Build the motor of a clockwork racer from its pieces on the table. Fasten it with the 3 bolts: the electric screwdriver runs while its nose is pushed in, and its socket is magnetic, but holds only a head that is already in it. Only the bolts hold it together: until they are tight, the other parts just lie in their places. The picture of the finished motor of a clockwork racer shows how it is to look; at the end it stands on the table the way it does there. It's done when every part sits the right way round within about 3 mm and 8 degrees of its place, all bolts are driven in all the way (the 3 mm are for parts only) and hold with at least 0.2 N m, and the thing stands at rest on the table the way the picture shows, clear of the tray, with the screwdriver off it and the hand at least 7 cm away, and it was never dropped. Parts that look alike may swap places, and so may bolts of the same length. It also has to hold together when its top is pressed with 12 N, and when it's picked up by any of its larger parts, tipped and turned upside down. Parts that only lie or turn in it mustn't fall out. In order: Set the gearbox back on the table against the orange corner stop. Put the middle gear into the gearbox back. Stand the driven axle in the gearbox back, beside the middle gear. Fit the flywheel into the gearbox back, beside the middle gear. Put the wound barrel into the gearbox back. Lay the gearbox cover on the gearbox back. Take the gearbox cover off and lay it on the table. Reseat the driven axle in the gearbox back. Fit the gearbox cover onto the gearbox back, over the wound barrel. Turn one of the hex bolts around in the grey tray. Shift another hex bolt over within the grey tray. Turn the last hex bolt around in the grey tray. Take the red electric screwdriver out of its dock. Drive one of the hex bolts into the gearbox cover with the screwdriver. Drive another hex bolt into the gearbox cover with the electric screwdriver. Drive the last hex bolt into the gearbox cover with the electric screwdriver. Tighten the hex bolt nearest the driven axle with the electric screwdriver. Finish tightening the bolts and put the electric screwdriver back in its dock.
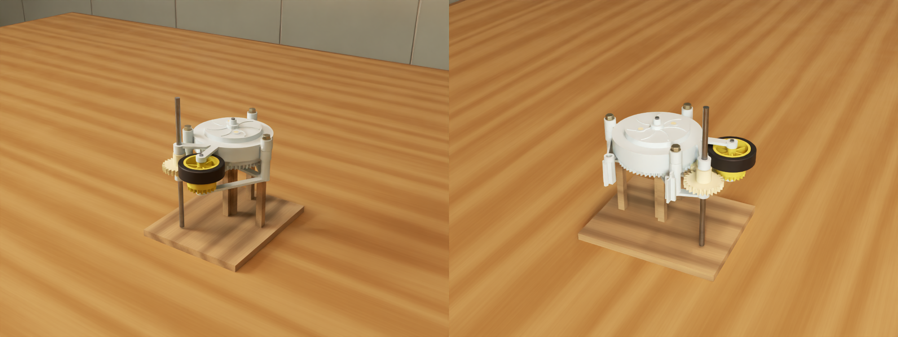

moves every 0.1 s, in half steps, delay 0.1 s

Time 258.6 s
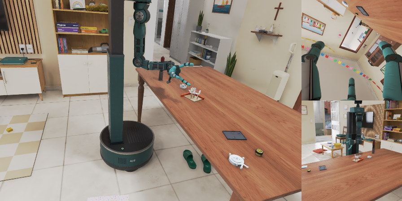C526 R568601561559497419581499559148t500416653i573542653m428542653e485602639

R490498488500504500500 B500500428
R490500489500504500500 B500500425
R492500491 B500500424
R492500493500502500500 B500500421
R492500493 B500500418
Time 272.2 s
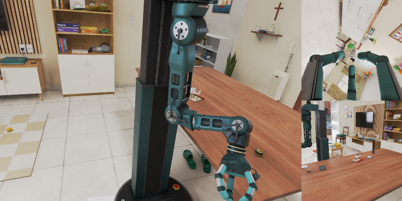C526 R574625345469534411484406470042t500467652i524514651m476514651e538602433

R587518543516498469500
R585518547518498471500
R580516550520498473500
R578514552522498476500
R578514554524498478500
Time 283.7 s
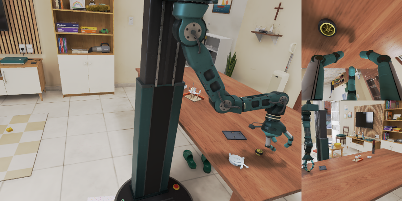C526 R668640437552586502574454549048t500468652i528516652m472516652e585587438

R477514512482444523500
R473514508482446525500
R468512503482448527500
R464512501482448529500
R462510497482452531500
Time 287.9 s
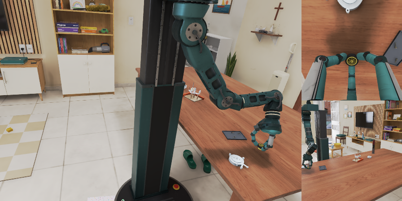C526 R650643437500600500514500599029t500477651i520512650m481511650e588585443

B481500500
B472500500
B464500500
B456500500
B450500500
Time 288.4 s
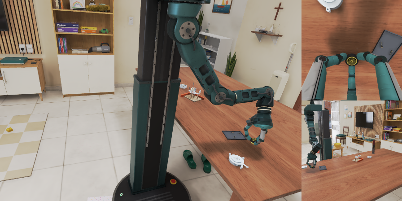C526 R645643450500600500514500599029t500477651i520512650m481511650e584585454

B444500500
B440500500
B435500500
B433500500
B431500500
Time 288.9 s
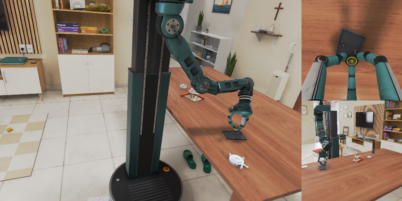C526 R634643481500600500514500599029t500477651i520512650m481511650e573585484

B431500500
B431500500
B433500500
Ri478486487 B436500500
B440500500
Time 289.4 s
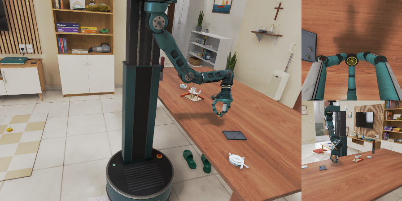C526 R621643516500600499514501599029t500477651i520512650m481511650e560585519

Ri478486487 B444500500
Ri478486487 B449500500
Ri478486487 B456500500
Ri478486487 B464500500
Ri478486487 B472500500
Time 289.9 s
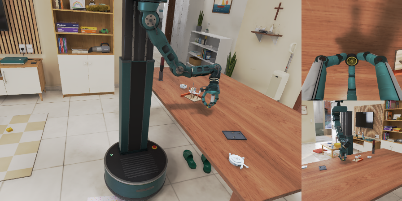C526 R612643543500600499514501599029t500477651i520512650m481511650e551585547

Ri478486487 B480500500
Ri478486487 B488500500
Ri478486487
Ri478486487
Ri478486487
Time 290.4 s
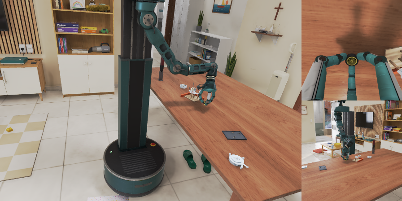C526 R610643550500600499514501599029t500477651i520512650m481511650e547585556

Ri478486487
Ri478486487
Ri478486487
Ri478486487
Ri478486487
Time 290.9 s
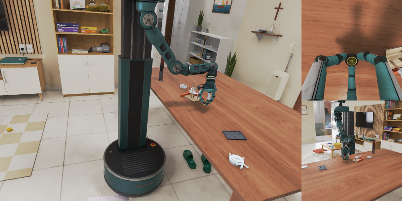C526 R610643550500600500514500599029t500477651i520512650m481511650e547585556

Ri478486487
Ri478486487
Ri478486487
Ri478486487
Ri478486487
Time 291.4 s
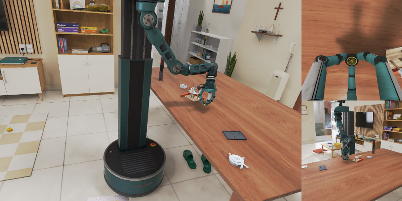C526 R610643550500600500514500599029t500477651i520512650m481511650e547585556

Ri478486487
Ri478486487
Ri478486487
Ri478486487
Ri478486487
Ri478486487
Ri478486487
Ri478486487
Ri478486487
Ri478486487
Ri478486487
Ri478486487
Ri478486487
Ri478486487
Ri478486487
Ri478486487
Ri478486487
Ri478486487
Ri478486487
Ri478486487
Ri478486487
Ri478486487
Ri478486487
Ri478486487
R506500496502504496500i478486487
R515502491505512488500i478486487
R525504484510524479500i478486487
R534504477512532473500i478486487
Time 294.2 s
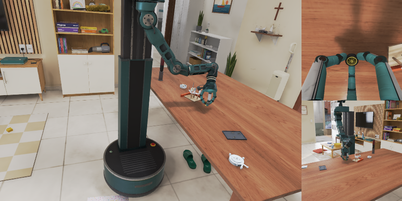C526 R612644549506600502520497598029t500477651i520512650m481511650e547585555

R540502471515538467500i478486487
R543500469517544463500i478486487
R541496469519546463500i478486487
R540488471519546465500i478485487
R536486473521546468500i478485487
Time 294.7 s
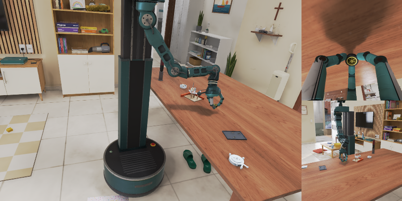C526 R624643541539592508551471581028t500477651i520512650m481511650e545587549

R534482473523546468500i478485487
R532478474523546468500i479485487
R528476478523546468500i479485487
R522474480524546470500i479485487
R517470483526546472500i479485487
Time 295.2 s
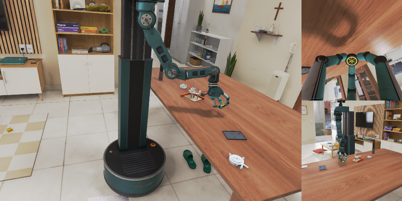C526 R634637534567574502566439545028t500477651i520512650m481511650e542590545

R513468487528546472500i479485487
R509470491530546474500i479485487
R505468492534546477500i479485487
R500468496536544477500i479485487
R494468500536544479500i479485487
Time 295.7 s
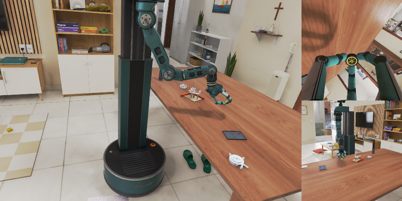C526 R637628531581557487557418495028t500477651i520512650m481511650e536592543

R490470505538542481500i479485487
R487470511541540483500i479485487
R481472515543540485500i479485487
R476472522545540489500i479485487
R474474530547536492500i479485487
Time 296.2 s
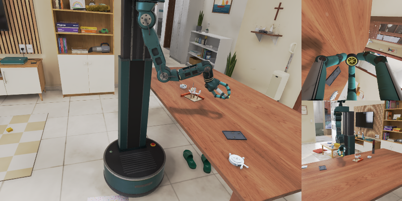C526 R633620533581552474532423445028t500477651i520512650m481511650e530596544

R469476538548534496500i479485487
R464480545552534498500i479485487
R462482553552530502500i479485487
R457482559552528506500i479485487m520488489
R451484564553526510500i479485487
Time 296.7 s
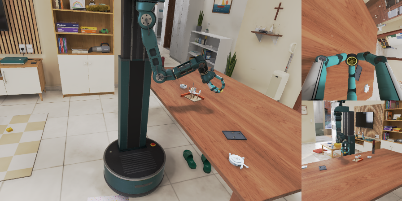C526 R624614546574563477507458409028t500477651i520512650m481511650e523598545

R446484570555522514500i479485487
R444486574553520518500i479485487
R444488576548516522500i479485487
R444490578544514526500i479485487
R442490578540512527500i479485487
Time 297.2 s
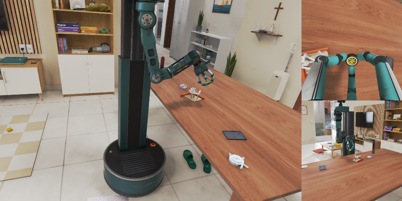C526 R608611566559581499491505401028t500477651i520512650m481511650e517600547

R442494576538512531500i479485487
R442500576535512537500i479485487
R448510576529512542500i479485487
R456522577522514548500i479485487
R472538570510518549500i479485487
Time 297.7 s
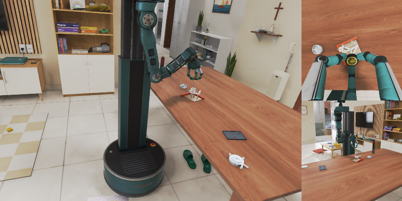C526 R592611588530593520472529408028t500478651i520512650m481511650e516600550

R489552561498522546500i479485487
R498558546491518537500i479485487
R502554528492512523500i479485487
R503544512495506512500i479485487
R500534504i479485487
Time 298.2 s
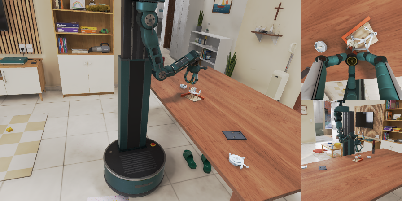C526 R589626601499599515451513414028t500478651i520512650m481511650e523598556

R500520500i479485487
R500508498i479485487
Ri479485487
R500500500i479485487
Ri479485487
Ri479485487
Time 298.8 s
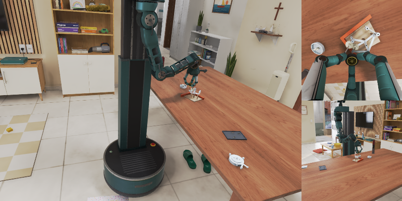C526 R589630601499599515450512414028t500478651i520512650m481511650e523598556

Ri479485487
Ri479485487
Ri479485487
Ri479485487
Ri479485487
Ri479485487
Ri479485487
Ri479485487
Ri479485487
Ri479485487
Ri479485487
Ri479485487
Ri479485487
Ri479485487
Ri479485487
Ri479485487
Ri479485487
Ri479485487
Ri479485487
Ri479485487
Ri479485487
Ri479485487
Ri479485487
Ri479485487
Ri479485487
Ri479485487
Ri479485487
Ri479485487
Ri479485487
R500500500498502500500i479485487
R500502502498504502500i479485487
R500504504498502502500i479485487
R500504502i479485487
R500502500i479485487
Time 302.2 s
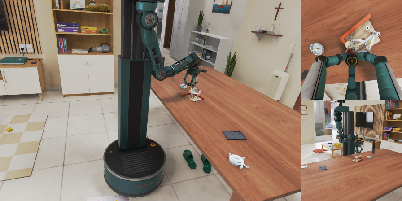C526 R589630601498599513449511415028t500478651i520512650m481511650e523598557

R500502500i479485487
Ri479485487
R500502500i479485487
R500502502i479485487
Ri479485487
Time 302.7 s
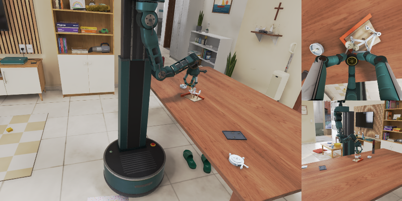C526 R589631601498599513449511415028t500478651i520512650m481511650e523598557

Ri479485487
R498502502i479485487
Ri479485487
R500502502i479485487
Ri479485487
R500500502i479485487
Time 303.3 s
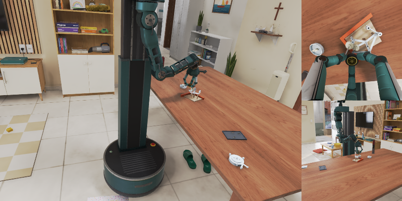C526 R589631602498599513449511415028t500478651i520512650m481511650e523598557

Ri479485487
Ri479485487
Ri479485487
Ri479485487
Ri479485487
Ri479485487
Ri479485487
Ri479485487
Ri479485487
Ri479485487
Ri479485487
Ri479485487
Ri479485487
Ri479485487
Ri479485487
Ri479485487
Ri479485487
Ri479485487
Ri479485487
Ri479485487
Ri479485487
Ri479485486
Ri479485486
Ri479485487
Ri479485487
Ri479485487
Ri479485487
Ri479485487
Ri479485487
Ri479485487
Ri479485487
Ri479485487
Ri479485487
Ri479485487
Ri479485487
R500500502496500500500i479485487
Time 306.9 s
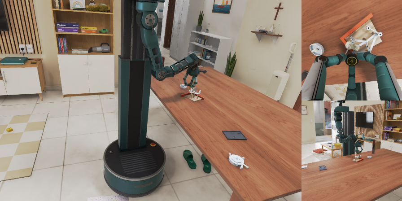C526 R589631602499599513449511415028t500477651i520511650m481511650e523598557

R500500506480502496500t500518491i479485487
R499502510470502496500i479485487
R499510508478500498500i479485487
R498520502i479485487
R498520498i479485487
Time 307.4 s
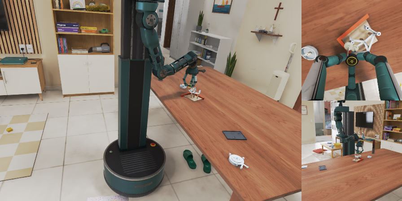C526 R589633603500600497449498414028t500478651i520511650m481511650e524597561

R500516498i479485487
R500508500i479485487
Ri479485487
Ri479485487
Ri479485487
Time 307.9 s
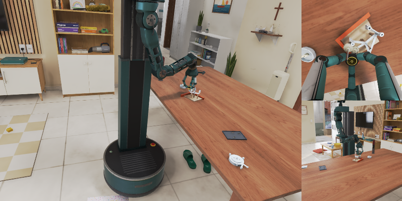C526 R589636603500600497449498414028t500478651i520511650m481511651e523597561

Ri479485487
Ri479485487
Ri479485487
Ri479485487
Ri479485487
Ri479485487
Ri479485487
Ri479485487
Ri479485487
Ri479485487
Ri479485487
Ri479485487
Ri479485487
Ri479485487
Ri479485487
Ri479485487
Ri479485487
Ri479485487
Ri479485487
Ri479485487
Ri479485487
Ri479485487
Ri479485487
Ri479485487
Ri479485487
Ri479485487
Ri479485487
Ri479485487
Ri479485488
Ri479485488
Ri479485487
Ri479485487
R500500500500500498500i479485487
Ri479485487
R498502500i479485487
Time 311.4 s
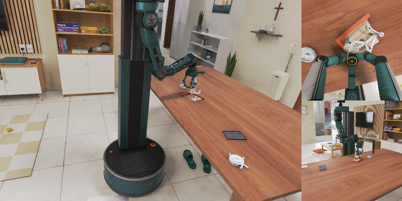C526 R589636603501600497449498414028t500478651i520512650m481511651e523597560

R498504500i479485487
R498504502i479485487
R500504502i479485487
R500502500i479485487
R500502500i479485487
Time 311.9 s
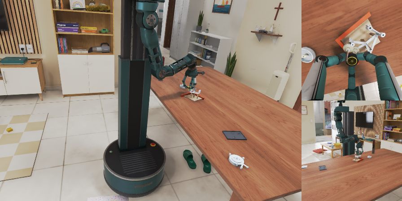C526 R589637603501600497449498414028t500478651i520512650m481511651e523597560

Ri479485487
R500502500i479485487
R500502500i479485487
R500502500i479485487
R500502500i479485487
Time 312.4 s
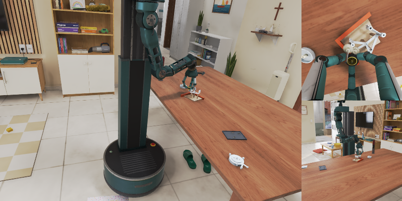C526 R589637603501600497449498414028t500478651i520512650m481511651e522597560

Ri479485487
Ri479485487
R500500500i479485487m521489489
Ri479485487m521489489
Ri479485487m521489489
R500500500i479485487m521489489
Ri479485487m521489489
Ri479485487m521489489
Ri479485487m521489489
Ri479485487m521489489
Ri478485487m521489489
Ri478485487m521489489
Ri478485487m521489489
Ri479485487m521489489
Ri479485487m521489489
Ri478485487m521489489
Ri478485487m521489489
Ri478485487m521489489
Ri478485487m521489489
Ri478485487m521489489
Ri478485487m521489489
Ri478485487m521489489
Ri478485487m521489489
Ri478485487m521489489
Ri478485487m521489489
Ri478485487m521489489
Ri478485487m521489489
Ri478485487m521489489
Ri478485487m521489489
Ri478485487m521489489
Ri478485487m521489489
Ri478485487m521489489
Ri478485487m521489489
Ri478485487m521489489
Ri478485487m521489489
Ri478485487m521489489
Ri478485487m521489489
Ri478485487m521489489
Rt500512495i485490492m514493493
Rt500503499i496497499m504498499
Rt500499500i501500500m499500500
Rt500499500i501501500m499501500
Rt500498500i501501500m498501500
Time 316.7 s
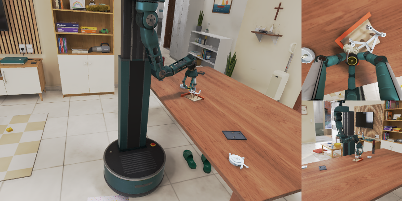C526 R589638603501600497449498414032t500476651i522513651m479512651e522597560

hold
hold
hold
R500496500i500500499
R500480500i499500499
R500466500
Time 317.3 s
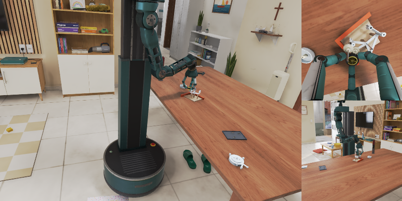C526 R589638603501600497449498414035t500475651i523513651m478513651e522597560

R500460500
R500458500t500498501i501501501m498501501
R500458500t500497501i502501502m497502501
R500458500t500497501i503502502
R500454500t500498501
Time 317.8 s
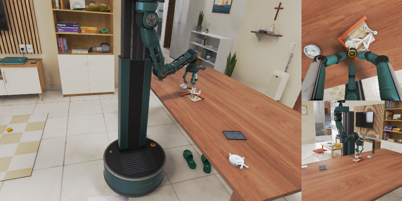C526 R589627603501600497449499414037t500473652i524514651m477513652e525596562

R500458500t500498500
R500476500t500499500m499501500
Rt500499500
hold
hold
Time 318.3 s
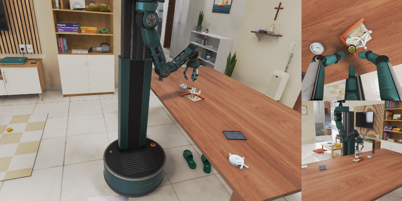C526 R589619603501600497449498414042t500470652i525515652m474515652e528595563

hold
B499500500
B490500500
B474500500
R498500506498500500500 B460500500
B452500500
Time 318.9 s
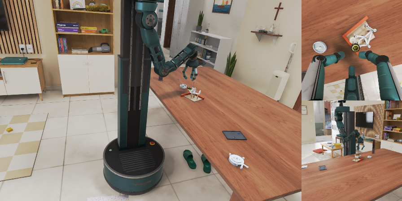C526 R587619608501600498449499414042t500470652i525515653m474515652e527595568

B450500500
R500500500 B455500500
B467500500
B483500500
hold
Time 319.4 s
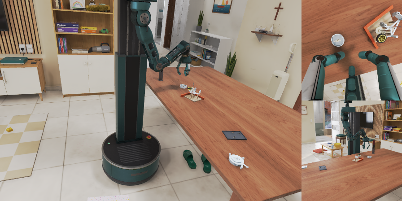C526 R579619632501600496449497414042t500470652i525515653m474515652e519594591

hold
hold
hold
hold
hold
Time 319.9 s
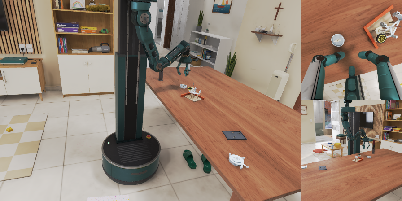C526 R579619631501600497449498414042t500470652i525515653m474515652e518594592

hold
hold
hold
hold
hold
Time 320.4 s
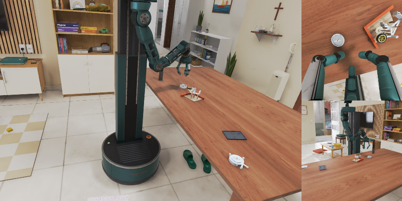C526 R579619631501600497449498414042t500470652i525515653m474515652e518594592

hold
R502502502500496500500t500494500i505503500m495503500
R503506508500490500500t500489500i510506500m490506500
R507510515502482500500t500484500i514508500m486508500
R510514521502474500500i512507500m488507500
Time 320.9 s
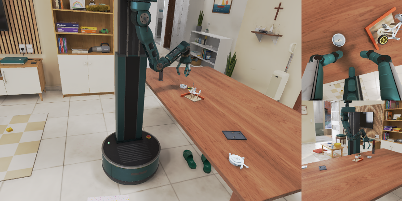C526 R579620632501600497453498412056t500463652i531518653m468518652e519594592

R514518525502470502500m493504500
R514518529502466502500t500497500
R514518529502464500500
R514518529502464500500
R514520529502466502500
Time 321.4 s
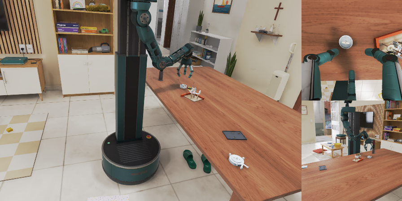C526 R583625640501600498483499402077t500453652i541524653m460523652e524591595

R514518529502466502500
R512522525502470500500
R511530519502478500500
R505534510502486500500
R502530504
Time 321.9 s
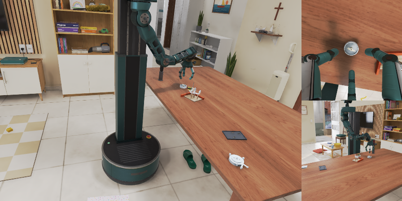C526 R586632646499600499509500400077t500453652i541524653m460523652e530586598

R500522500
R500510500500500500500
R500502500
hold
hold
hold
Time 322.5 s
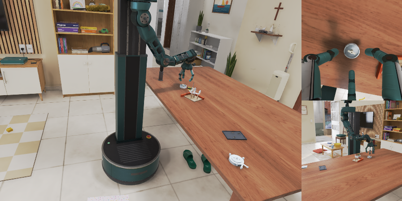C526 R586636647500600500511500401077t500453652i541524653m460523652e531586599

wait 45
B492500500
B477500500
B462500500
B453500500
B450500500
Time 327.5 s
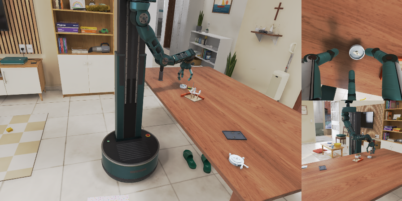C526 R585636651499600501511501401077t500453652i541524653m460523652e527586607

B454500500
B464500500
B480500500
hold
hold
